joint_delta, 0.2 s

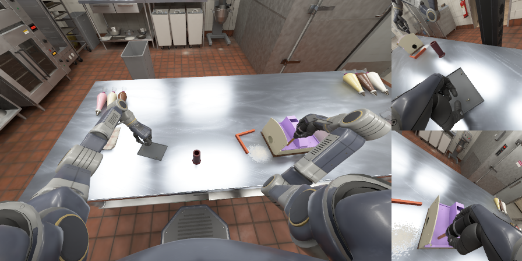R joints 45 32 9 102 16 -99 -26, 414 -507 195, 3 -2 -100, 94 -34 3, 27, tips 19 27 123, 22 70 125, 6 68 123, -10 43 56, -22 41 51. L joints 28 59 -58 32 76 -102 -110, 505 258 31, -15 10 -98, 39 92 4, 3, tips 18 -34 107, 18 -60 108, 6 -44 74, -10 -40 66, -21 -39 59. Torso joints 583. Base. Camera 106 -4 676, 59 -5 -80, -7 -100 0

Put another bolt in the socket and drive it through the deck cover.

R500494500495499504498485t502529489i498485496m500486495r500500500l501499501 L499501500499500500501499t500500500i500500500m500500500r500500500l500500500 B500500500
